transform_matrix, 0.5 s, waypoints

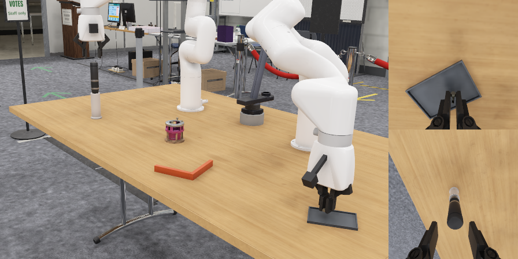R 486 -452 276, 0 1 -100, -96 28 0, 50. L 471 676 42, 0 0 -100, 6 -100 0, 8. Camera 1348 1200 510, -62 -73 -29, -76 65 2
right matrix: -0.275 -0.961 0.005 0.486 -0.961 0.275 0.008 -0.452 -0.009 -0.002 -1.000 0.276; gripper: 0.050
left matrix: 0.998 0.063 0.000 0.471 0.063 -0.998 0.002 0.676 0.000 -0.002 -1.000 0.042; gripper: 0.008

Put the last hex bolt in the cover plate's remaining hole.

right matrix: -0.275 -0.961 0.005 0.486 -0.961 0.275 0.008 -0.452 -0.009 -0.003 -1.000 0.276
left matrix: 0.748 -0.664 0.000 0.468 -0.664 -0.748 0.002 0.686 -0.002 -0.001 -1.000 0.042; gripper: 0.000
